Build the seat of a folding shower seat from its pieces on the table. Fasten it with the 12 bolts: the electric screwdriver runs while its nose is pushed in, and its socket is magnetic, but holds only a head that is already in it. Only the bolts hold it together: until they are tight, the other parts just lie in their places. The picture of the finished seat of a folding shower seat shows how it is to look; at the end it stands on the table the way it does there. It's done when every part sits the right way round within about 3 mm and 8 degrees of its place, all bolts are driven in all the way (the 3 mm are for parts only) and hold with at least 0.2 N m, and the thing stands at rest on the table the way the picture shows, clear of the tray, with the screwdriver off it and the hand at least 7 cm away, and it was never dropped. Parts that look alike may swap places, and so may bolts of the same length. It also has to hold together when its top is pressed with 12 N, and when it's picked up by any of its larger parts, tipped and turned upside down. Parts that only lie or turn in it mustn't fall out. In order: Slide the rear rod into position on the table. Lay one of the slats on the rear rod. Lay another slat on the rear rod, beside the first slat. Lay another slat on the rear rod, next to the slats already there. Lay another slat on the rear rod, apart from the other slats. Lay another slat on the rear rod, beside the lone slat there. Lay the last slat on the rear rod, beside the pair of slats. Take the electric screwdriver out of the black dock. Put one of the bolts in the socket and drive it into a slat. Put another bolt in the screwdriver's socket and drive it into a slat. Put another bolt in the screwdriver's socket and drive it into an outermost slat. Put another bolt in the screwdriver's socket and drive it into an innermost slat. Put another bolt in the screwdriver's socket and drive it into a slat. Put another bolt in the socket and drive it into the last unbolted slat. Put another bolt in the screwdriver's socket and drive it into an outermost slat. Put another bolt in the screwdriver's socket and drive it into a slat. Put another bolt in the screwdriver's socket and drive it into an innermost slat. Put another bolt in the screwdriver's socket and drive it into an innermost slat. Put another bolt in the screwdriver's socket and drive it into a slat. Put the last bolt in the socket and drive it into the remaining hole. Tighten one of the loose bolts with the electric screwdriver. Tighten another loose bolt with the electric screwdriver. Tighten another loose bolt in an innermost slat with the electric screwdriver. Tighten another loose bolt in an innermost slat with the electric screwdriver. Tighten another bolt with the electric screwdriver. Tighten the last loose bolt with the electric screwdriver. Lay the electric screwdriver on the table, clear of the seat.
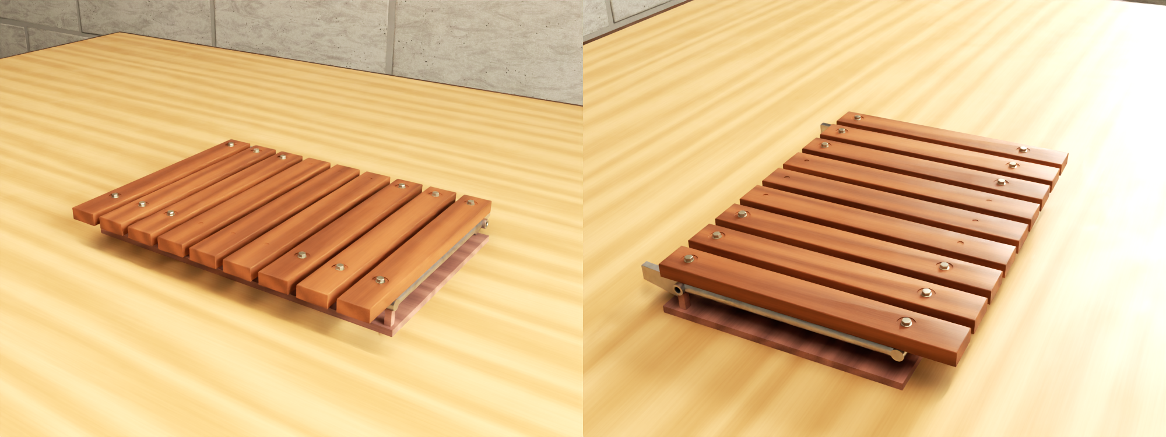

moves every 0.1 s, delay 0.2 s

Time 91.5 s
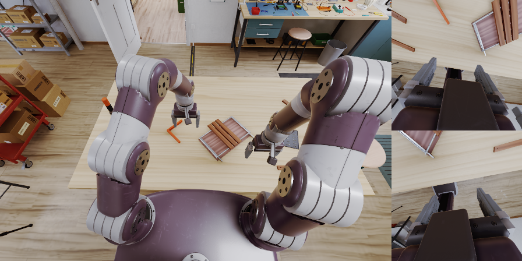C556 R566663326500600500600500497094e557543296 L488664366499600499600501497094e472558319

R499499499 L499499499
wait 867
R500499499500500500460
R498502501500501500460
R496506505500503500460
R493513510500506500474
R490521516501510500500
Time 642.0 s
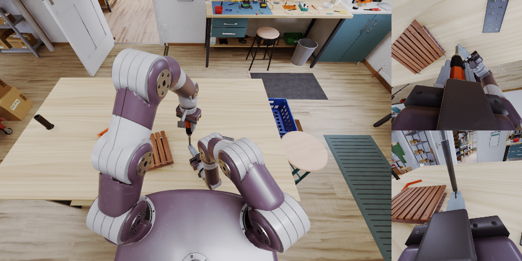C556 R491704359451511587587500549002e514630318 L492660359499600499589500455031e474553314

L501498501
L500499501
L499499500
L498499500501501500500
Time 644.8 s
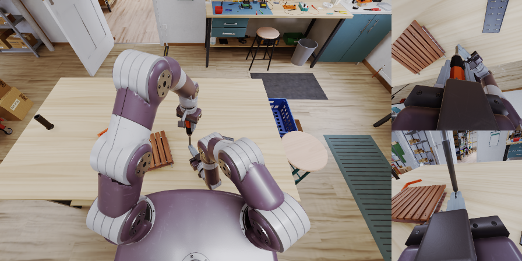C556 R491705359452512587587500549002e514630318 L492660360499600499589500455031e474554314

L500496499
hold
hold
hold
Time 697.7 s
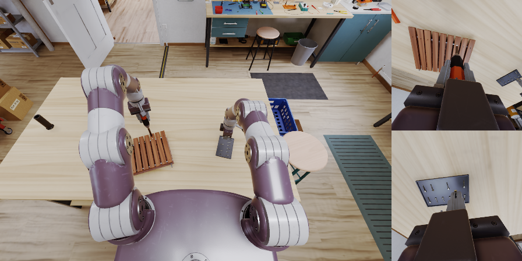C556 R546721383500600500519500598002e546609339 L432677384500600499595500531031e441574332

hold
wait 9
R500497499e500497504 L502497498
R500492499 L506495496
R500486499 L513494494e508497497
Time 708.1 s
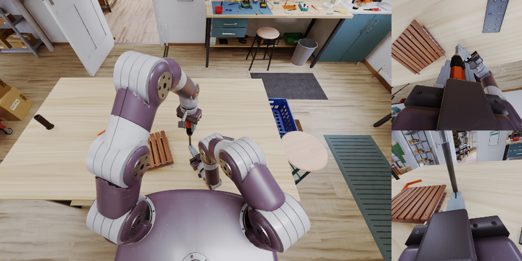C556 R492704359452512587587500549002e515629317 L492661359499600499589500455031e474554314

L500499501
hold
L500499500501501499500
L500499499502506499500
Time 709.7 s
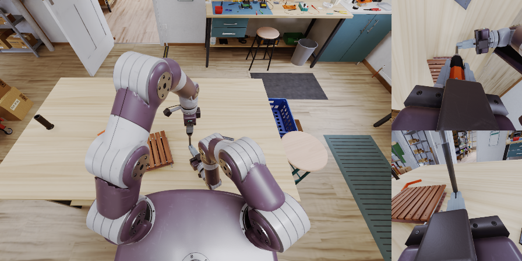C556 R492704359452512587587500549002e515629317 L492661359499600499530499405031e474554314

L500500499501450499500
L501500500500468499500
L501500500500489499500
hold
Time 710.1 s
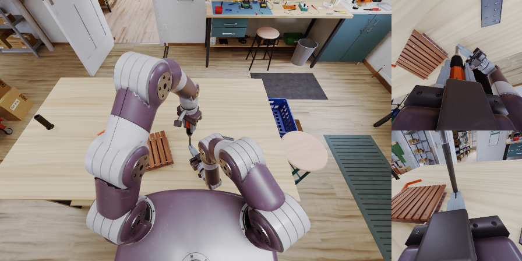C556 R492704359452512587587500549002e515629317 L492661360499600499587501451031e474555314

hold
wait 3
L501499499
L501497499
L500496500
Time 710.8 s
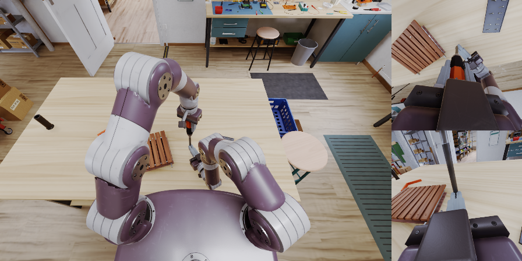C556 R492704359452512587587500549002e515629317 L492661360499600499589501454031e474555314

hold
hold
L501498499
hold
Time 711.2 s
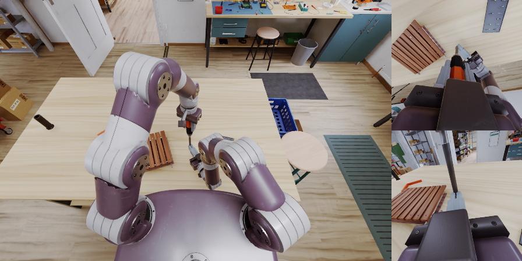C556 R492704359452512587587500549002e515629317 L492661360499600498589500454031e474555314

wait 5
R500500499500500500518
hold
hold
hold
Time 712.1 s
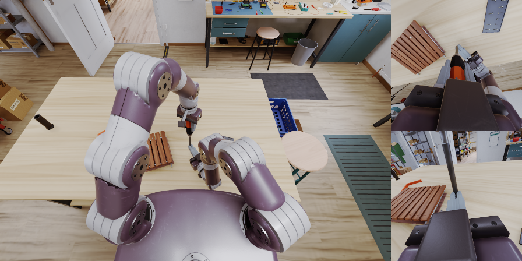C556 R492704359452512587587500548020e515630317 L493661360499600499589500454031e474554314

hold
hold
R501499498
R502499494
R505498492 L500497499
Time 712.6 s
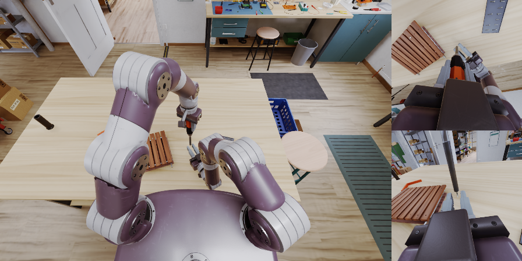C556 R492704359452512587587500549020e515630317 L492661360500600499589500454031e474554314

R510499491498501501500 L499496499500499500500
R516501493496504502492 L496496501500498500500
R522503500492507503500 L489497504500495500500
R527505510488509505500 L482500509500491500500
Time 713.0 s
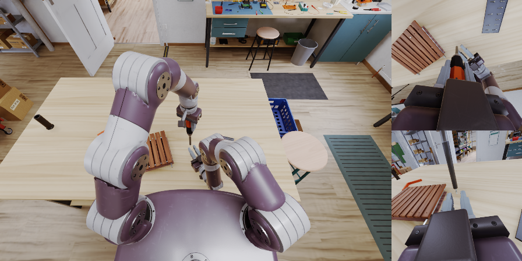C556 R494704356452513587588501548020e516629317 L492660360500600499589500455031e474554314

R531508521484513507500 L474503513500488501500
R534510527481516509500 L468507517500485501500
R536511527479518511500 L463511519501483500500
R537512525478519511500 L459513520501482500500
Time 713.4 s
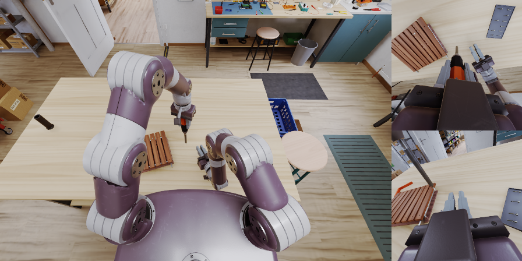C556 R508708362466528590594519530012e524623323 L483661365499600498595500469031e468556318

R535512521478519512500 L458512519500482500500
R533512518478520513500 L459511519500483501500
R531511515478520513500 L460511519501483501500
R530510513478520513500 L460511519501483501500
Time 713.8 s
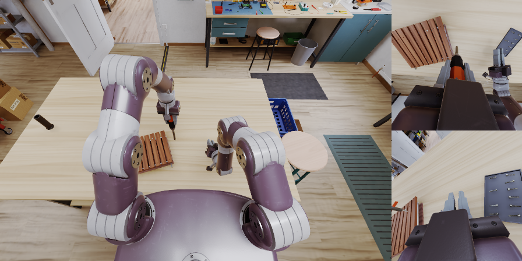C556 R522713372481549585592538498012e531615327 L467667373500600498600500493031e460561323

R528508512479521512500 L461512519501485500500
R525505509479522512500 L465513518501486500500
R523503506479523511500 L471511515501489501500
R522500503480523510500 L480509510500492501500
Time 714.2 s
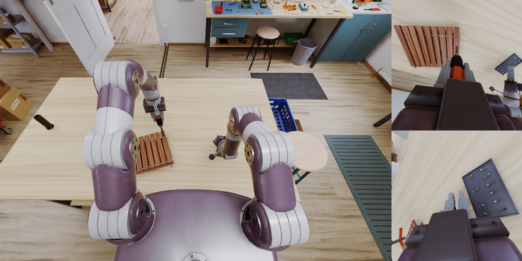C556 R535718379493572569576549457012e540607332 L450673382500600498598500518031e451569330

R520498501480523510500 L489506505500495500500
R517496500482521508500 L495503502501498500500
R511496499488514505500
R507496500492509503500 L500498499
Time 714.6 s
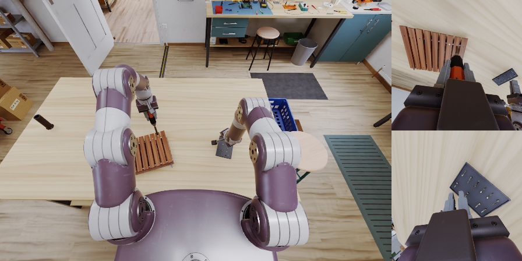C556 R546718381500591542541538417012e547599334 L440678387500600498595500531031e445577334

R506496500493508502500e503497507
R506496500494508502500e503495514
R505497499495507502500 Le500504501
R505498497494508502500
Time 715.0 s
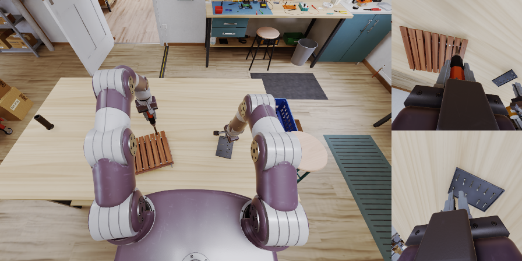C556 R549719381501596530525528408012e548599337 L440681388500600499595500531031e445578335

R509494497489514502500
R513490498485519503500
R512495497485518502500
R509501498489515501500
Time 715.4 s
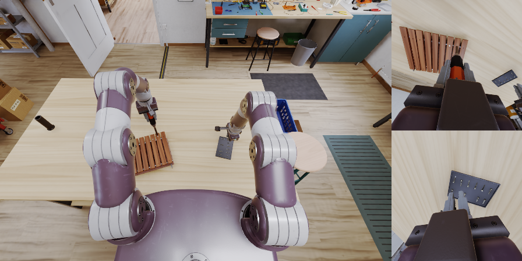C556 R552717380501599515507515401012e551599338 L440681388500600499595500531031e445579334

R507509499493510501500
R504513499496504501500
R501512499499501500500
R500509499
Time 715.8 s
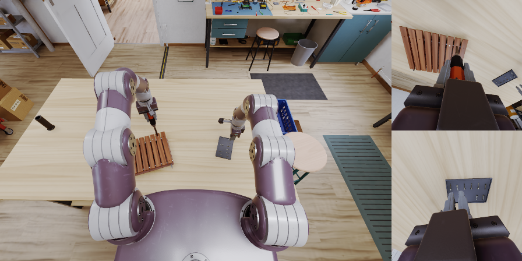C556 R555719380500600500488500401012e552604339 L440681388500600499595500531031e445579334

R500505499
hold
R500499499
hold
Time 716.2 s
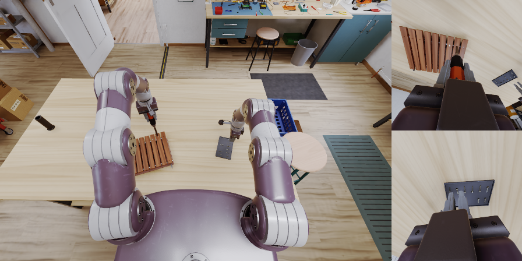C556 R556723380500600499487499401012e553609339 L440681388500600499595500531031e445579334

hold
hold
hold
hold
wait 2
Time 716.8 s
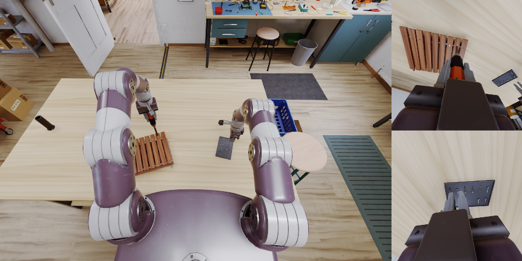C556 R555723380500600499487499401012e553609339 L440681388500600499595500531031e445579334

hold
hold
hold
hold
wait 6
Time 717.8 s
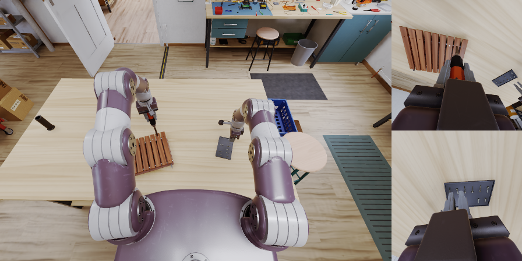C556 R555723380500600499487499401012e553609339 L440681388500600499595500531031e445579334

hold
hold
hold
hold
hold
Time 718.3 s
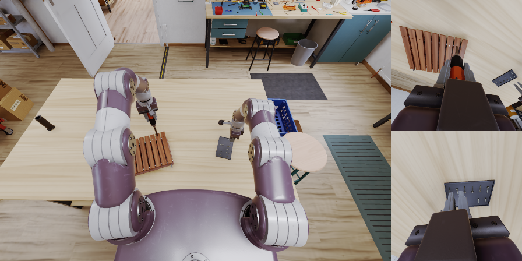C556 R555723380500600499487499401012e553609339 L440681388500600499595500531031e445579334

hold
hold
hold
hold
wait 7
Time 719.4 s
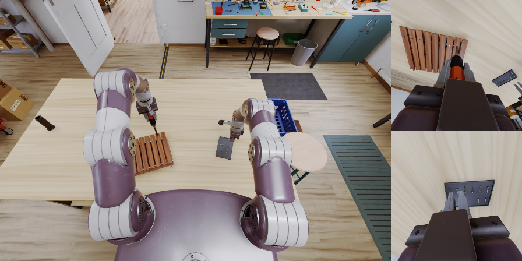C556 R555723380500600499487499401012e553609339 L440681388500600499595500531031e445579334

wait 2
L500499497
L501499496
L501499495
L501500495
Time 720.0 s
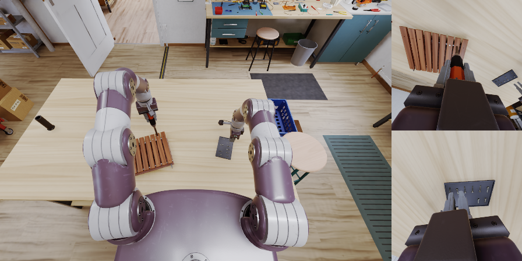C556 R555723380500600499487499401012e553609339 L440681387500600499595500531031e445579334

L501501496
L501501498
L500501499
L500501499
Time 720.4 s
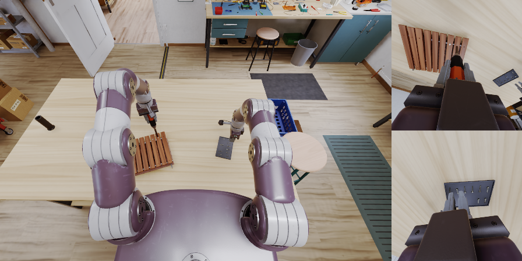C556 R555723380500600499487499401012e553609339 L440682386500600499595500531031e445579334

L500500498
L500500498
hold
L500499498
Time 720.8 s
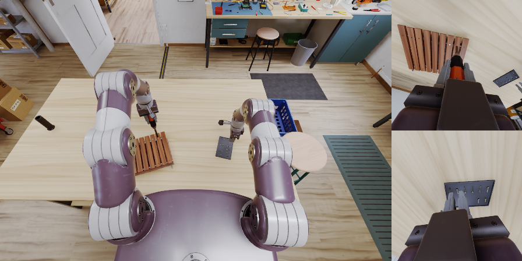C556 R555723380500600499487499401012e553609339 L440683386500600499595500531031e445579334

L501500498
L502501499
L502501499
L501501499
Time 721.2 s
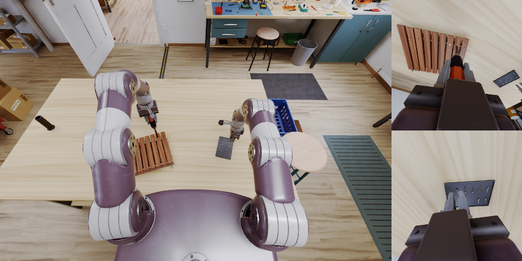C556 R555723380500600499487499401012e553609339 L440684386500600499595501531031e445580334

hold
L500500499
L500500499
L500498499
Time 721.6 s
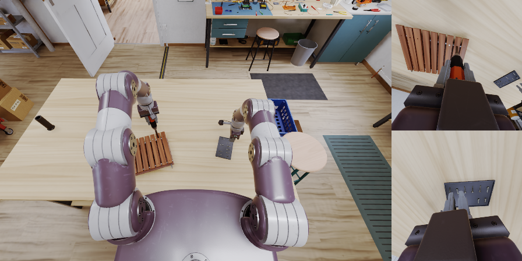C556 R555723380500600499487499401012e553609339 L440685386500600499595501531031e445581335

hold
hold
hold
L501498498
hold
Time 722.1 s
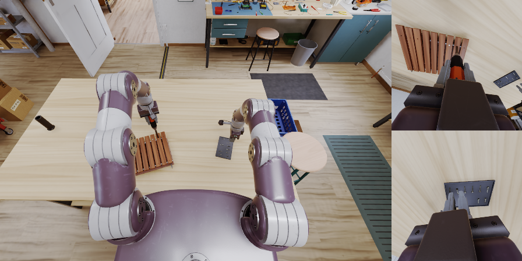C556 R555723380500600499487499401012e553609339 L440685386500600499595500531031e445581335

hold
hold
hold
hold
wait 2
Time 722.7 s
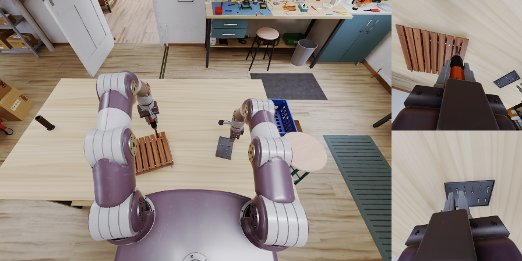C556 R555723380500600499487499401012e553609339 L440685386500600499595501531031e445581334

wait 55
R499500499500500500497 L500498499
R497505499
R494511500500501500500 L499499499
R490516501
